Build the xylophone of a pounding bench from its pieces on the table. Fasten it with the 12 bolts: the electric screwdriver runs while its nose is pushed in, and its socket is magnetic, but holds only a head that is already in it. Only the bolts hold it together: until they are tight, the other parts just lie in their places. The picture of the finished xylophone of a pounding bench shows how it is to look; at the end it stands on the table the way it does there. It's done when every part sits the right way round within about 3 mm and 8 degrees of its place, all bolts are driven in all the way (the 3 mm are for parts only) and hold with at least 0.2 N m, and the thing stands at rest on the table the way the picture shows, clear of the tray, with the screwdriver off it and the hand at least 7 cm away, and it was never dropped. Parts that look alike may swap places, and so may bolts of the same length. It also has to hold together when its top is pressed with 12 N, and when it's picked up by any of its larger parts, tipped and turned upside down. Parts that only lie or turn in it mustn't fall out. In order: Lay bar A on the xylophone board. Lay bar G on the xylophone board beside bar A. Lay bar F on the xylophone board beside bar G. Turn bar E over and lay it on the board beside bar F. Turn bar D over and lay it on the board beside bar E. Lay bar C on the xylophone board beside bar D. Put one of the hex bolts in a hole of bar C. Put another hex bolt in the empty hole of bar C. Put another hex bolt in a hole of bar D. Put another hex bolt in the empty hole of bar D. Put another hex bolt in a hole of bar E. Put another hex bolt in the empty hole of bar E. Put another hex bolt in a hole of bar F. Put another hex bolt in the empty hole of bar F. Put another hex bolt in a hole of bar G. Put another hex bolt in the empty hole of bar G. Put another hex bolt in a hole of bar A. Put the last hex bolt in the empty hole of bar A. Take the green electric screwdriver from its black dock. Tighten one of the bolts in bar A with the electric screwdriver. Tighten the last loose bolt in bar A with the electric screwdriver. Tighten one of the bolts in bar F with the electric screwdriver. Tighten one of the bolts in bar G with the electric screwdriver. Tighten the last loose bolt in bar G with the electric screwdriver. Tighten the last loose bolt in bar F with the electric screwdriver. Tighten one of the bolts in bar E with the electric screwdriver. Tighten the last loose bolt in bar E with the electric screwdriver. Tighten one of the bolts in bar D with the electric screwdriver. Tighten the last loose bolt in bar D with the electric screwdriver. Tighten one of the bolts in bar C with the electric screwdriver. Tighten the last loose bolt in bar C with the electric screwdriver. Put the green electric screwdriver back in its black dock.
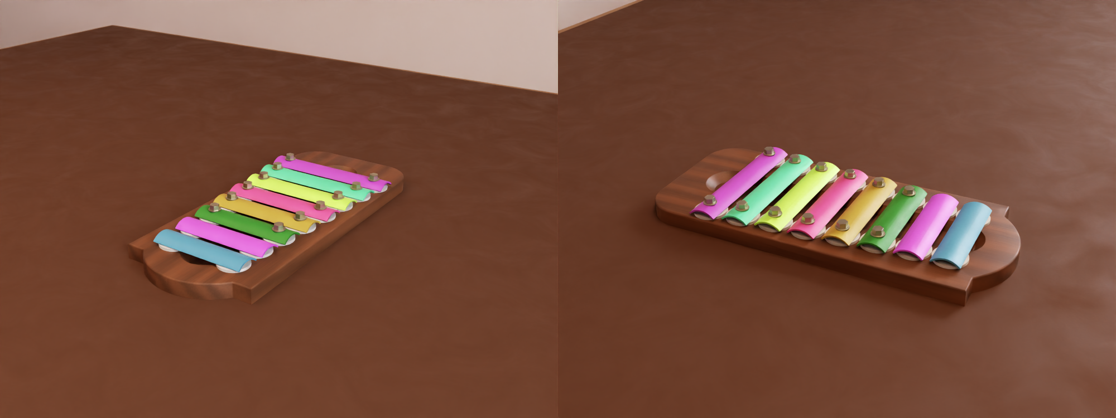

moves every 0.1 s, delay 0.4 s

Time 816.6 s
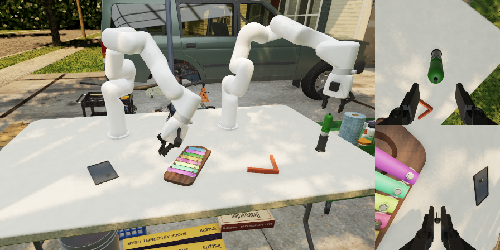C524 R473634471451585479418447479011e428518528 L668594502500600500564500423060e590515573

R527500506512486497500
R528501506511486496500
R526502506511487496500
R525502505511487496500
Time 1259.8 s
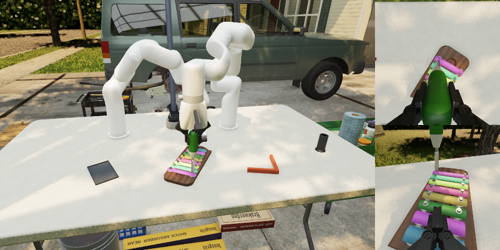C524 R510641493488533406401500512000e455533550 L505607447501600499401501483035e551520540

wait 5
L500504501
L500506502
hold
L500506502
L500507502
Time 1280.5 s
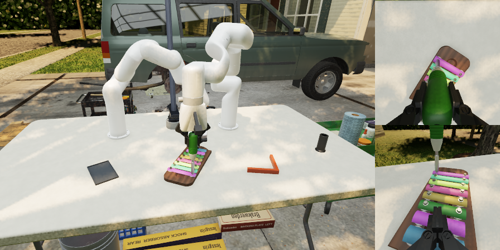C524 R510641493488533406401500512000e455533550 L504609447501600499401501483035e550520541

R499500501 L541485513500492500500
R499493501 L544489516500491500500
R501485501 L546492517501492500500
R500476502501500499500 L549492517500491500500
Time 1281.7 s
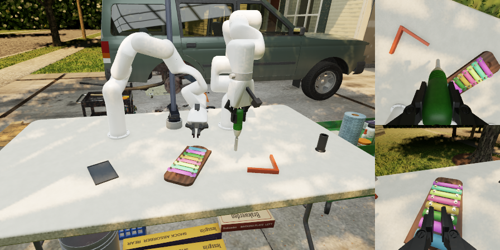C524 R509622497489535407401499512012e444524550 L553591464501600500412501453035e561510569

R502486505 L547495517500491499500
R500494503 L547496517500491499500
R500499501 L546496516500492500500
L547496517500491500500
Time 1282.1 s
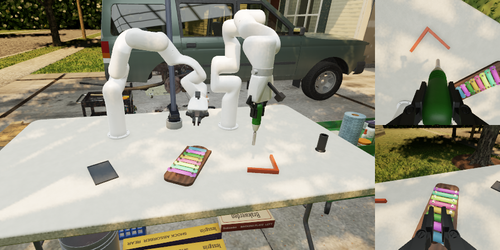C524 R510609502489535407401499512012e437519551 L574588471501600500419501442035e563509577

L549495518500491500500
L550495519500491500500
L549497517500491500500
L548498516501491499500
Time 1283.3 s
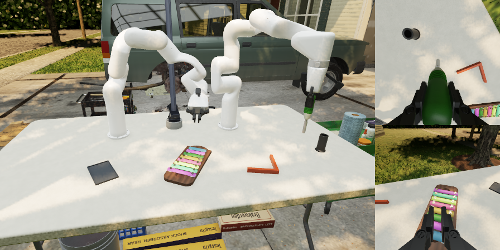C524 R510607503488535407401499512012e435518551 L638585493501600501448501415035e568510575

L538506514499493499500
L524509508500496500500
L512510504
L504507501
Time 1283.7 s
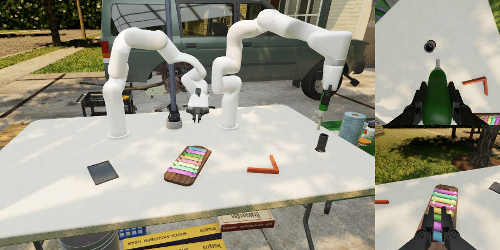C524 R510607503488535407401499512012e435518551 L659584500501600501460501408035e573511567

L501502501
hold
hold
hold
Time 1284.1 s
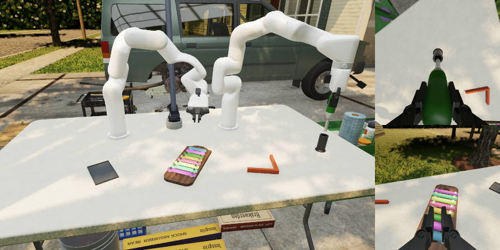C524 R510607503488535407401499512012e435518551 L668589504501600501465501406035e578513561

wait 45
L500500500
L500504499
L500509498500499501500
L500517498
L501524498500500501500
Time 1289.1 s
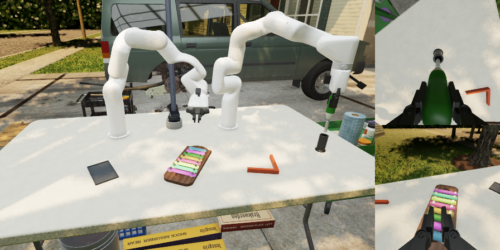C524 R510607503488535407401499512012e435518551 L668589504501600501465501406035e578513561

L501528499
L501526500
L500526502
L499525502
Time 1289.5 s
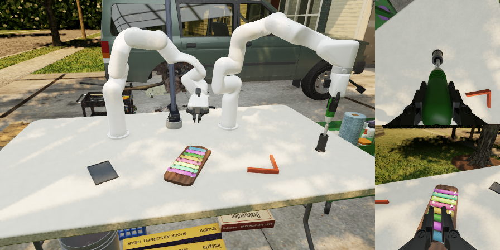C524 R510607503488535407401499512012e435518551 L668595503500600501466501406035e579513559

L499520501
L500513500
L500508499
L500506500
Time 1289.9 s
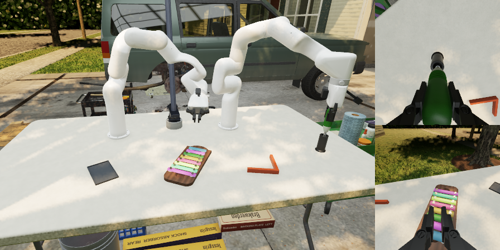C524 R510607503488535407401499512012e435518551 L668607503499600501466501406035e580515556

L500502499
hold
hold
hold
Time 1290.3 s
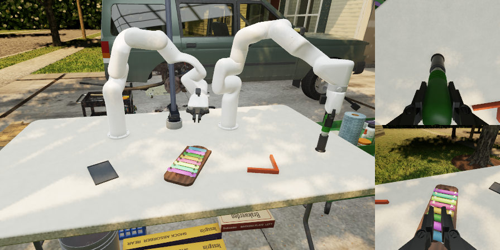C524 R510607503488535407401499512012e435518551 L668613503499600501466501406035e582515554

hold
L500502499500500499525
hold
L500502499499500500500
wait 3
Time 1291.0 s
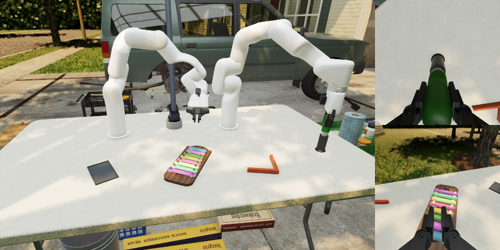C524 R510607503488535407401499512012e435518551 L668613503500600502466502406035e582516554

hold
hold
hold
hold
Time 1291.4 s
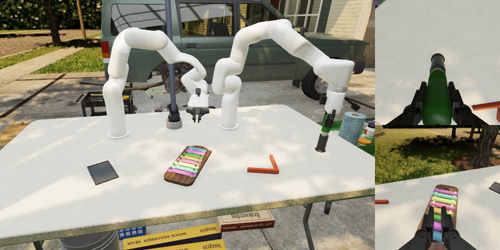C524 R510607503488535407401499512012e435518551 L668613503499600501466501406036e582516554

L500498500
L499493500
L499486500
L499478501
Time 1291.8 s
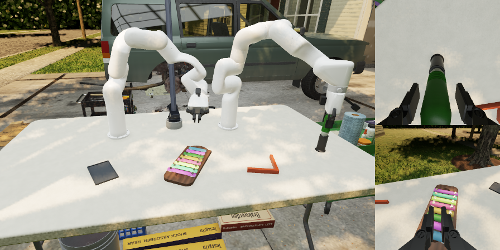C524 R510607503488535407401499512012e435518551 L668614503499600501466501406060e582516554

L500472501
L502467500
L500468500
L500469499
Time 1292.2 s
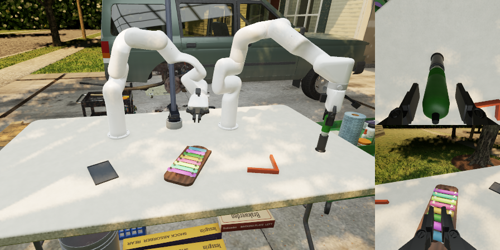C524 R510607503488535407401499512012e435518551 L668610503499600501466501406060e581515555

L500474499
L499482500
L499490500
L500497500
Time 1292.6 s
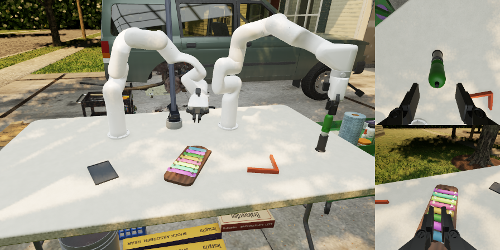C524 R510607503488535407401499512012e435518551 L668596503500600501466500406060e579513559

hold
hold
hold
hold
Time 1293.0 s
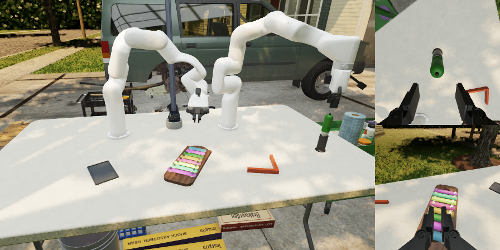C524 R510607503488535407401499512012e435518551 L668589503500600501466501406060e578513560

hold
hold
hold
hold
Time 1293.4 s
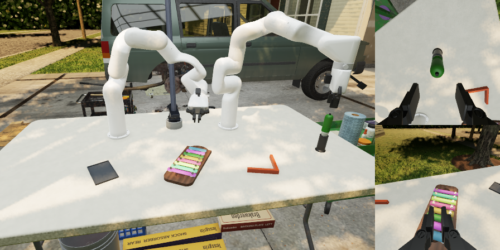C524 R510607503488535407401499512012e435518551 L668589503499600501466501406060e578513560

hold
hold
hold
hold
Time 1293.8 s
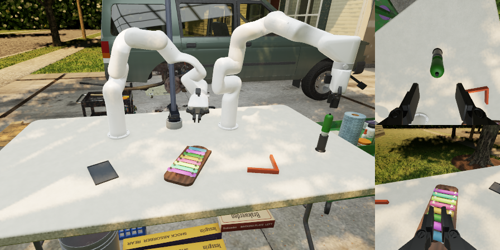C524 R510607503488535407401499512012e435518551 L668589503499600501466501406060e578513560

done
